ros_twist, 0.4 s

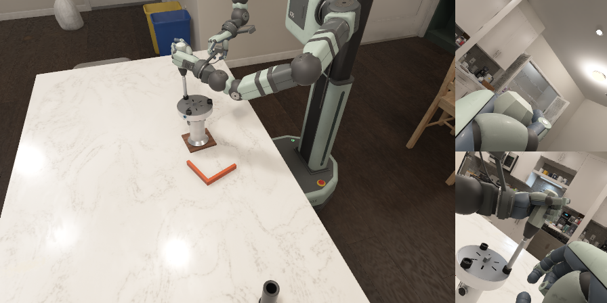R 476 69 1030, 26 47 -84, 89 22 40, 6, tips 14 26 90, 15 53 92, 5 36 62, -8 34 55. L 621 99 1133, 5 -98 21, -97 -10 -23, 0, tips 31 -51 87, 17 -31 66, 5 -27 63, -7 -23 59. Base. Camera 745 1123 1613, -20 -68 -70, -96 29 -1

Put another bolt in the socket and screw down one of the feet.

right_twist: {linear: {x: 0.000, y: 0.000, z: 0.000}, angular: {x: 0.00, y: 0.00, z: 0.00}}
right_gripper: {position: 0.006}
right_thumb: {thumb_x: 0.000, thumb_y: 0.000, thumb_z: 0.000}
right_index: {index_x: 0.000, index_y: 0.000, index_z: 0.000}
right_middle: {middle_x: 0.000, middle_y: 0.000, middle_z: 0.000}
right_ring: {ring_x: 0.000, ring_y: 0.000, ring_z: 0.000}
left_twist: {linear: {x: 0.001, y: -0.001, z: -0.005}, angular: {x: 0.00, y: 0.00, z: 0.00}}
left_gripper: {position: 0.000}
left_thumb: {thumb_x: 0.000, thumb_y: 0.000, thumb_z: 0.000}
left_index: {index_x: 0.000, index_y: 0.000, index_z: 0.000}
left_middle: {middle_x: 0.000, middle_y: 0.000, middle_z: 0.000}
left_ring: {ring_x: 0.000, ring_y: 0.000, ring_z: 0.000}
cmd_vel: {linear: {x: 0.000, y: 0.000}, angular: {z: 0.000}}
